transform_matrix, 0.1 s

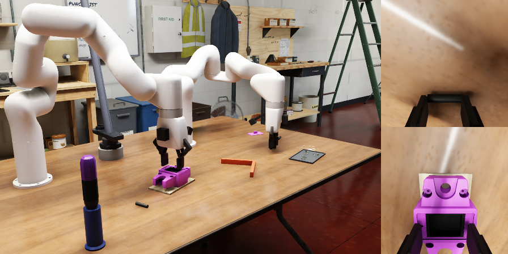R 400 19 84, 1 0 -100, 96 28 1, 56. L 389 571 39, 0 1 -100, -48 88 1, 42. Camera 1303 -649 472, -75 62 -24, 64 77 -2
right matrix: -0.281 0.960 0.006 0.400 0.960 0.281 0.000 0.019 -0.002 0.005 -1.000 0.084; gripper: 0.056
left matrix: -0.878 -0.478 0.002 0.389 -0.478 0.878 0.007 0.571 -0.005 0.006 -1.000 0.039; gripper: 0.042

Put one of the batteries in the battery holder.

right matrix: -0.363 0.932 0.006 0.401 0.932 0.363 0.000 -0.004 -0.002 0.005 -1.000 0.116
left matrix: -0.847 -0.531 0.001 0.378 -0.531 0.847 0.007 0.549 -0.005 0.006 -1.000 0.070; gripper: 0.032
